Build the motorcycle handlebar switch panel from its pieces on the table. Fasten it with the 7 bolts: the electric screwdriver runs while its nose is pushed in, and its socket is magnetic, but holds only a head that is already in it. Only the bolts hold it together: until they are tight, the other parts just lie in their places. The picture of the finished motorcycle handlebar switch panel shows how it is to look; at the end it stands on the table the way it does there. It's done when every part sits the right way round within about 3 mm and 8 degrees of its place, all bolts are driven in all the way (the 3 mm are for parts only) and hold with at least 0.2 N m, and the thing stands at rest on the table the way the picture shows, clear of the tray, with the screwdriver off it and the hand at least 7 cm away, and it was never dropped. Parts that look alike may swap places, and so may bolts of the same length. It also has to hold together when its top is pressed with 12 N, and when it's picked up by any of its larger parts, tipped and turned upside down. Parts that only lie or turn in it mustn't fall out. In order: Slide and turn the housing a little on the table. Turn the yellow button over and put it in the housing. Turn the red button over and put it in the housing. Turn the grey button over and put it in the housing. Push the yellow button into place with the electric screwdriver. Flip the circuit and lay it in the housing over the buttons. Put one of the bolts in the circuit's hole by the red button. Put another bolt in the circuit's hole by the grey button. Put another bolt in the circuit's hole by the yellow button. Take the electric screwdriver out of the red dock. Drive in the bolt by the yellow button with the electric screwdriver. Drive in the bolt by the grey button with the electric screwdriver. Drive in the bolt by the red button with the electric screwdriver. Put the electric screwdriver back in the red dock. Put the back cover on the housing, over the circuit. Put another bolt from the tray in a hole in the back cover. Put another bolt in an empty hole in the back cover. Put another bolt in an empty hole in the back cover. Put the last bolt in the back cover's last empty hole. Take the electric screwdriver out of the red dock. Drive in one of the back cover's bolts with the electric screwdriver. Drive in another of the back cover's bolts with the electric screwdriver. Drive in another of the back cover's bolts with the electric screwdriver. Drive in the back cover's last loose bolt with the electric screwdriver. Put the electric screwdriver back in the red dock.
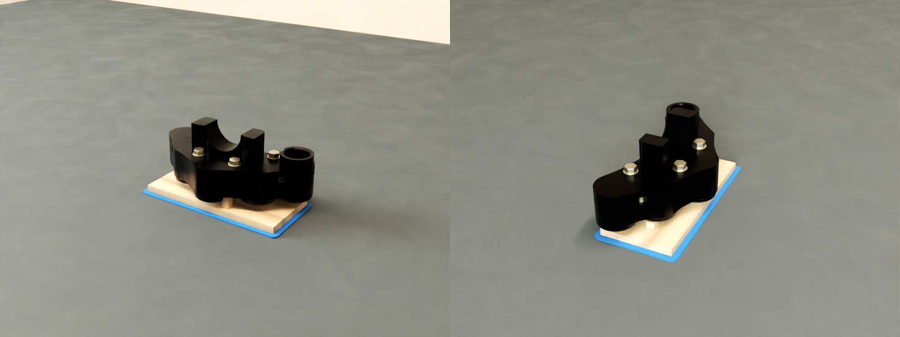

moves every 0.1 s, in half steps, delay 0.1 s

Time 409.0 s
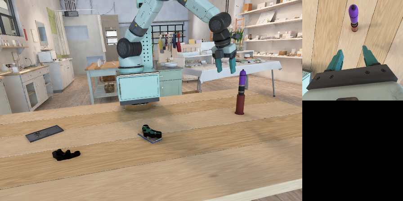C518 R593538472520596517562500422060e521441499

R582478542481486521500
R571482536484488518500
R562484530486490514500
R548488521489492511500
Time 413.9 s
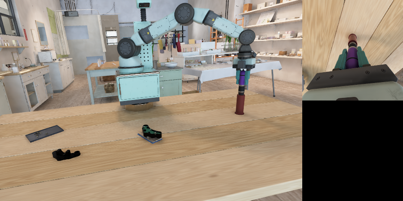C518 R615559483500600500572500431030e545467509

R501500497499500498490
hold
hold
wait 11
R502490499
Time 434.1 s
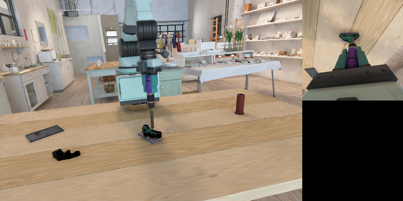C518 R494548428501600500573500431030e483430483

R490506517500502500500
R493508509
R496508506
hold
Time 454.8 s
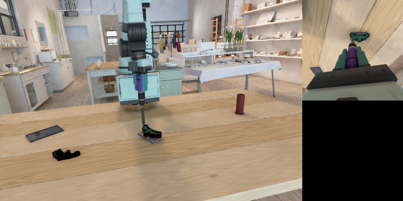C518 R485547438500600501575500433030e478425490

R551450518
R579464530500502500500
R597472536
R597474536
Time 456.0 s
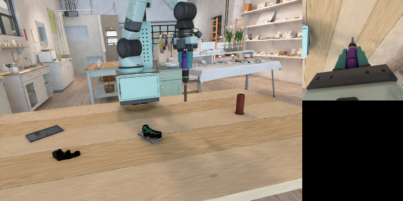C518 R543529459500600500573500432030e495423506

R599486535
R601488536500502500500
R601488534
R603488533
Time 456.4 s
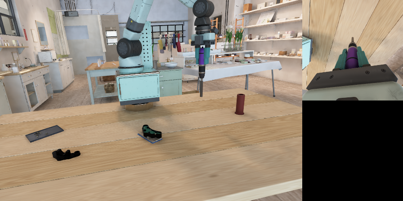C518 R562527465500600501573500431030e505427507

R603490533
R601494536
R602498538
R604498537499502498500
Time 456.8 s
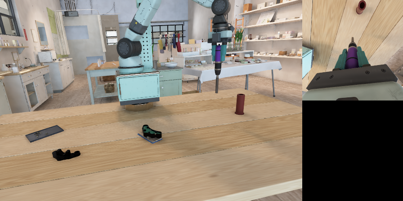C518 R583526472500600500573500431030e517434507

R601498536
R600498537
R594500534
R584500530
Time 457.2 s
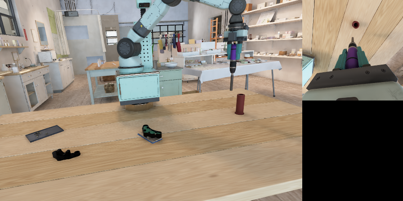C518 R606526480500600500572500431030e530446509

R566504524
R552508520
R530512509
R515512505
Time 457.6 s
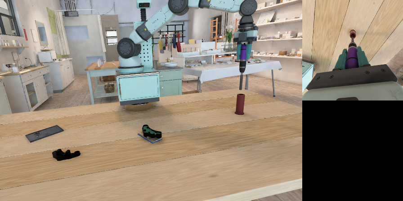C518 R615527483501600500572500431030e538455510

R504508498
hold
hold
hold
hold
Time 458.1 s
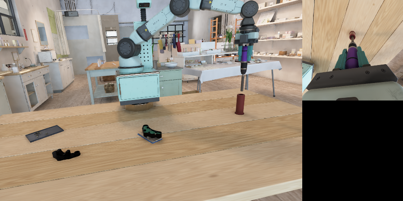C518 R616528483501600500572500431030e539456509

R500498500
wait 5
R500504500
R501516502
R501534502
R498550501
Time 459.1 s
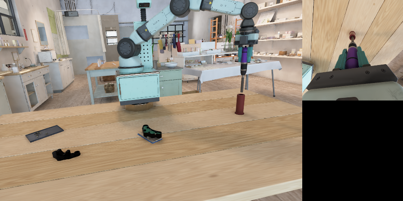C518 R616532483501600500572500431030e539457509

R497558499
R497558499e506518489
R497554499
R499548498
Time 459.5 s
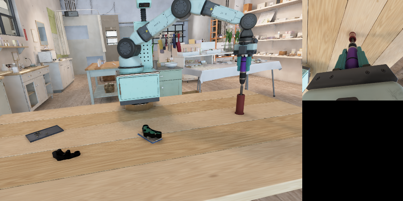C518 R615544483501600500572500431030e541460508

R501540502
R501534502
R501526502
R500524500
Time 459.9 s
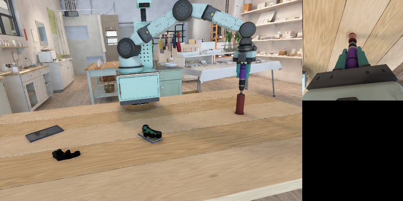C518 R615552483501600500572500431030e543464507

R500518500
R500516500
R502516499
R502516499
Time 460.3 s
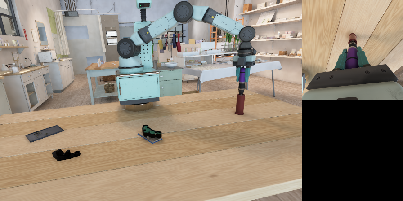C518 R615557483501600500572500431030e543466507

R500514500
R500508500
R500502500
R500500500
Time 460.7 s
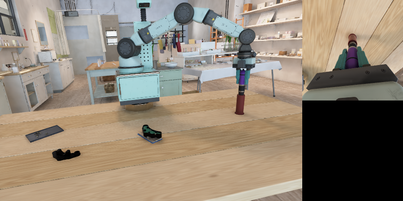C518 R615559483501600500572500431030e544467507

hold
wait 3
R500500500500502500526
hold
hold
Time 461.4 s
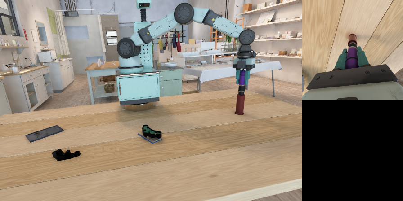C518 R615559483501600500571499430048e544467507

hold
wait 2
R500496500
R498486501
R500468500
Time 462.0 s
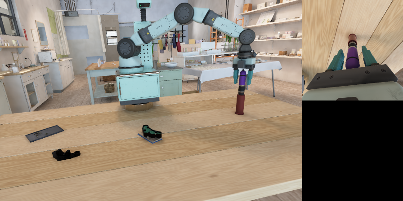C518 R615558483501600500572500430056e544466507

R501446502
R503428501
R503424501
R500430500
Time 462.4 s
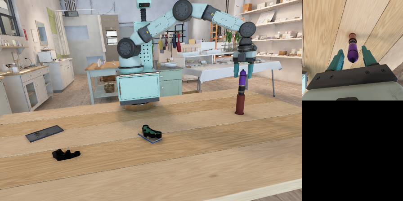C518 R616546483501600500571499430056e541461508

R497442499
R497456499
R499470498
R500484500
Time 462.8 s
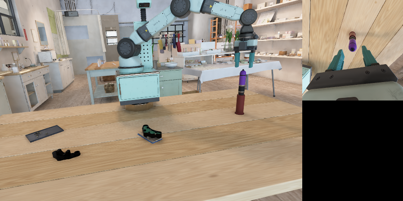C518 R615534483501600500572499430056e539457509

hold
hold
R500500500
hold
hold
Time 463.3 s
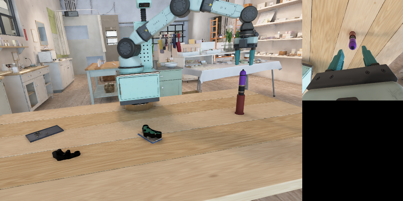C518 R615534483501600500571500430056e539457509

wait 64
R500500500500498500480
R492496497
R482490492500494500500
R458494483500488500500
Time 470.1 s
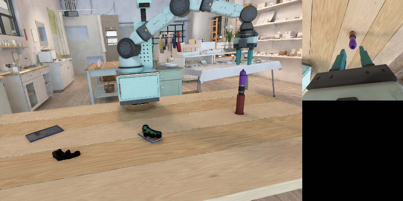C518 R614533483501600500573499432036e538455508

R432506472500480500500
R413514462500474500500
R405518459501472502500
R399520455501470502500
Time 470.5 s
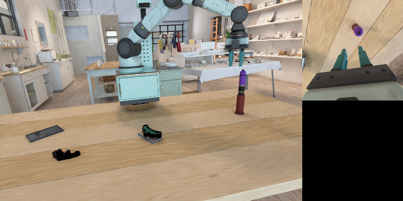C518 R597535476501600500584500445036e527444505

R401520459500470500500
R399520460500472500500
R401518461500472500500
R400518457500472500500
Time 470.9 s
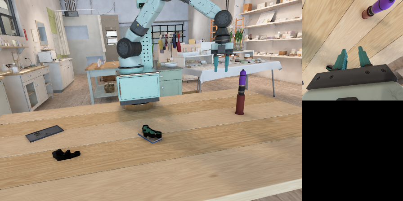C518 R576540467501600500593499464036e515436500

R403516458501472502500
R401520459501470502500
R401522459500470500500
R403522460500472500500
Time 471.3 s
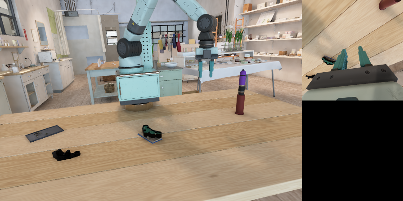C518 R555544459501600501599499484036e505432495

R403522458499472503500
R403522458498470501500e448494469
R402522456500470500500
R402522456500472500500
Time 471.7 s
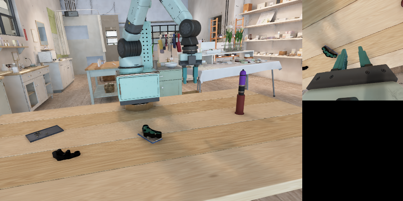C518 R535548450500600500600500506036e494430489

R403522458501472502500
R405522459501472502500
R404524457500472500500
R403526460500472500500
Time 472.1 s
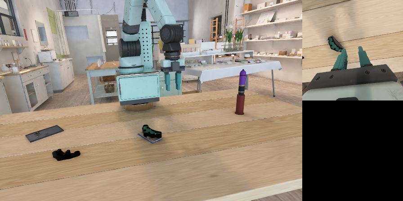C518 R515553442500600501597500526036e483431483

R401528461498472501500
R403528460498472501500
R401528459500472500500
R403526458500472500500
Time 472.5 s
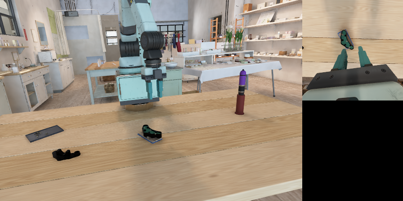C518 R494559434500600500589500545036e472434476

R400526457500470500500
R404526457498472501500
R403532460498472501500
R406534461500472500500
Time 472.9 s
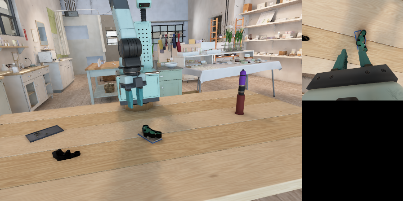C518 R474565425500600500578500563036e458439470

R402536463501472502500
R405536464498472501500
R405534464498472501500
R404532462500472500500
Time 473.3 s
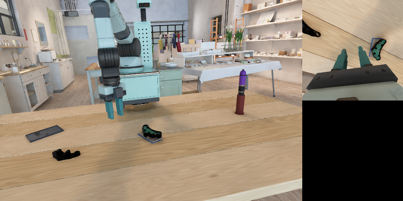C518 R454572418500600500564500577036e444448465

R400532457500472500500
R403530458500472500500
R406528461498472501500
R404530462498472501500e432558498
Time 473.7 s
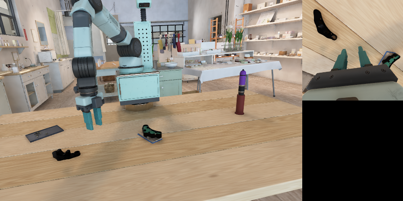C518 R433579410500600500546500589036e429459463

R406532461498474501500
R414532464500476500500
R426532468500478500500
R440532475500482500500
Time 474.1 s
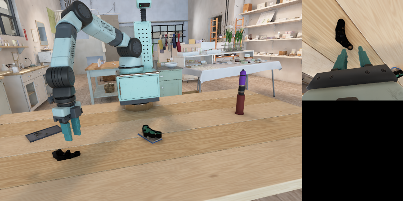C518 R415585402500600501530499596036e417472463

R455530480498486501500
R471526488498490501500
R487520495
R497512499
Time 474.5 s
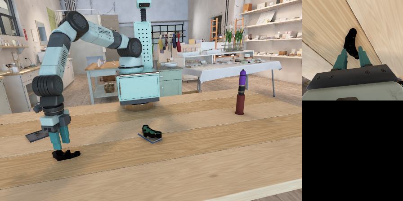C518 R409591400500600500522500597036e414480462

hold
R500500500
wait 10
R500506500
R502514499
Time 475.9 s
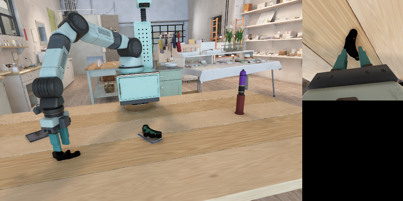C518 R409591400500600500523500597036e414480462

R502522499
R502526499
R502524499
R502520499
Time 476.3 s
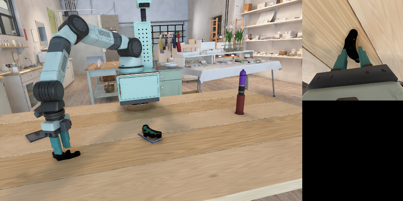C518 R409596400500600500523500597036e414484460

R500516500
R500510500
R500506500
hold
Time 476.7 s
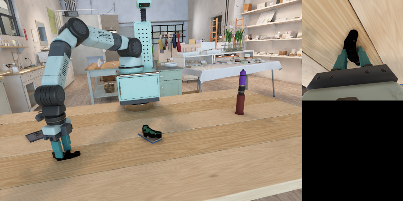C518 R409599400500600500523500597036e414485460

hold
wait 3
R500500500501500502495
hold
hold
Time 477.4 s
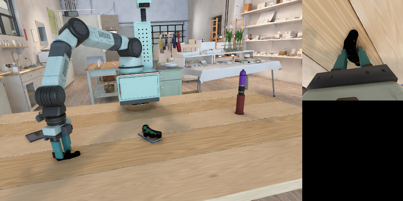C518 R409599400499600500523500597031e415485460

R498500501500500500495
hold
R500500500500500500495
hold
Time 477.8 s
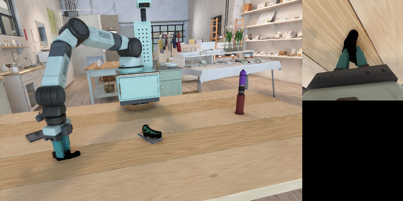C518 R409599400499600500523500597021e415485460

R500500500500500500495
hold
R500500500500500500495
hold
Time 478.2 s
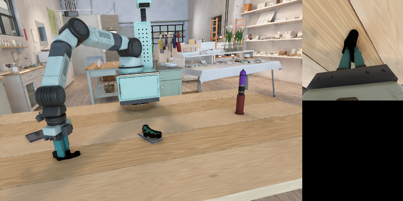C518 R409599400499600500523500597016e415485460

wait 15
R500488500
R503474501
R525458509500506500500
R552454522500512500500
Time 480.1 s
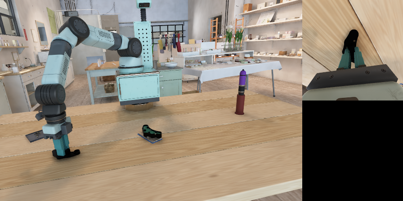C518 R409595400499600500523500597016e416481460

R578456531500518500500
R591466538502522499500
R600472538502524499500
R600474538500524500500
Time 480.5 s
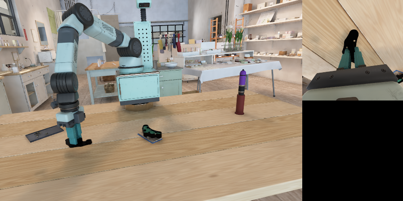C518 R426587406499600500536500593016e426466460

R597478536500524500500
R599480535502524499500
R602484538502526499500
R600488538502524499500
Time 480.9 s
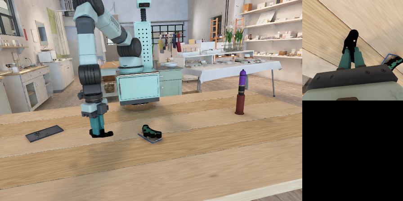C518 R446583413499600500552500586016e440457460

R603494540500524500500
R602496538500524500500
R600500537502524499500
R600502537502524499500e572490501
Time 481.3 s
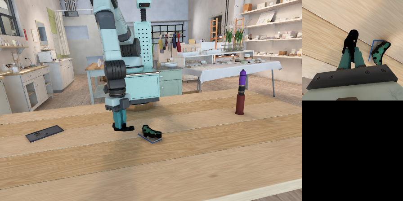C518 R468582421499600500566500575016e457452459

R593504535500522500500
R583506533500520500500
R567512526502516499500
R549518519502512499500
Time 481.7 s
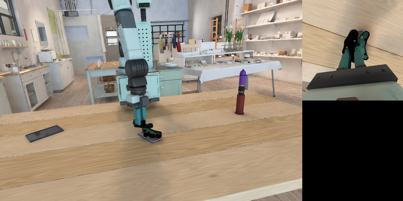C518 R487583428499600501577500564016e472451460

R525520509500508500500
R510518502
R503512501
hold
